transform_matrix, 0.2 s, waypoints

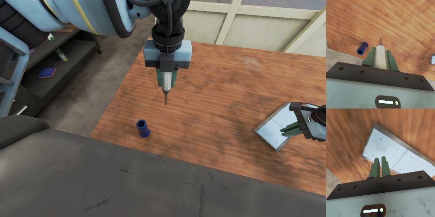R 456 -439 818, -1 0 -100, 100 -4 -1, 7. L 452 63 989, 0 0 -100, 17 -99 0, 30. Base. Camera 197 16 1246, 51 12 -85, 22 -97 0
right matrix: 0.038 0.999 -0.005 0.456 0.999 -0.038 0.000 -0.439 0.000 -0.005 -1.000 0.818; gripper: 0.007
left matrix: 0.986 0.167 -0.002 0.452 0.167 -0.986 -0.003 0.063 -0.002 0.002 -1.000 0.989; gripper: 0.030
base: 0.000 0.000 0.000

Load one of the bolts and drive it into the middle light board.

right matrix: 0.038 0.999 -0.005 0.456 0.999 -0.038 0.001 -0.440 0.000 -0.005 -1.000 0.818; gripper: 0.009
left matrix: 0.986 0.167 -0.002 0.452 0.167 -0.986 -0.002 0.063 -0.002 0.001 -1.000 0.990; gripper: 0.014
base: 0.001 -0.021 0.000
